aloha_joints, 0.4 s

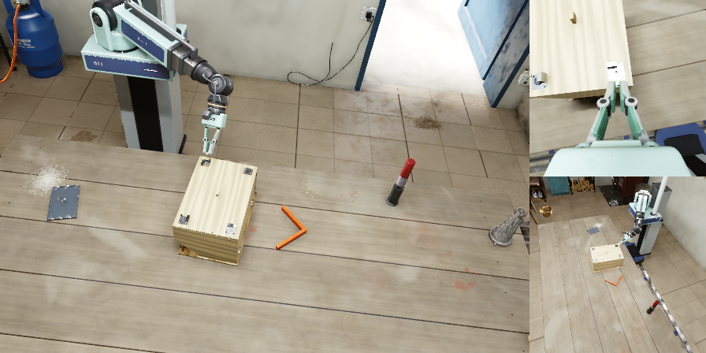R joints -59 82 28 28 -41 -68 80, 465 420 180, 66 -8 -75, -16 -99 -4, 6. Torso joints 695. Base. Camera 1567 638 1339, -66 -1 -75, -10 99 8
[-1.026, 1.423, 0.028, 0.028, -0.712, -1.179, 1.402, 0.06, 0.695, 0.000, 0.000, 0.000]

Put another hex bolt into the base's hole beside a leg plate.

[-1.026, 1.414, 0.028, 0.028, -0.712, -1.172, 1.408, 0.00, 0.695, 0.000, 0.000, 0.000]
